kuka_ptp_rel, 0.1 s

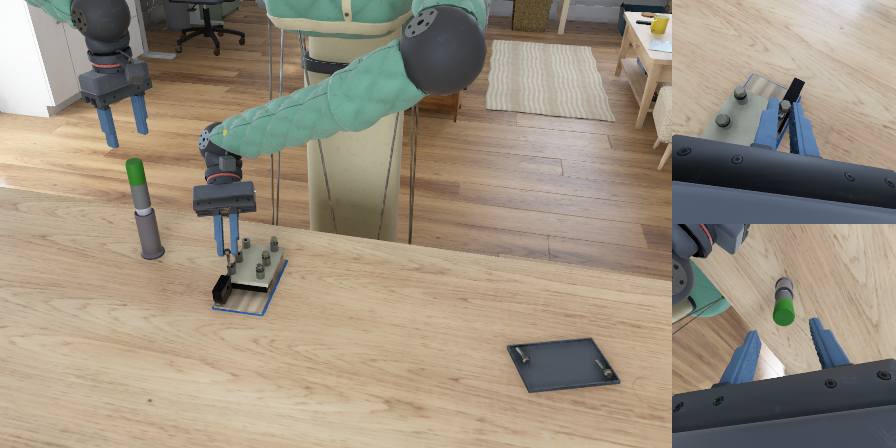R joints 84 63 -105 130 -106 77 0, 557 -268 265, 0 0 -100, 94 -34 0, 56. L joints 73 7 -125 106 25 -101 -43, 610 -74 83, 73 29 -63, 34 -94 -4, 14. Torso joints 855. Base. Camera 1413 334 721, -81 -21 -55, -24 97 0

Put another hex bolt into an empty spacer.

L: PTP_REL {A1 0.01, A2 0.03, A3 0.01, A4 -0.09, A5 -0.01, A6 0.11, A7 -0.06}
L: GRIP(7.9)
